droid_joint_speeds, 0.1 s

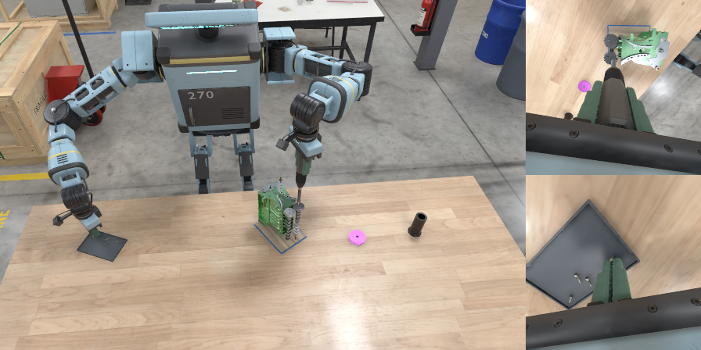R joints 64 62 -70 83 -107 70 70, 454 -464 20, -1 0 -100, -77 -64 1, 2. L joints 119 42 -87 87 -81 102 -24, 527 260 370, 0 0 -100, -94 -34 0, 31. Torso joints 475. Base. Camera 1338 77 1191, -69 6 -72, 9 100 0

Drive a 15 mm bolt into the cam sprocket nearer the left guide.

[0.05, 0.18, 0.05, 0.56, -0.08, 0.01, -0.05, 1.00, -0.05, 0.02, -0.02, 0.02, -0.03, -0.06, 0.00, 1.00, 0.000, 0.000, 0.000, 0.00]
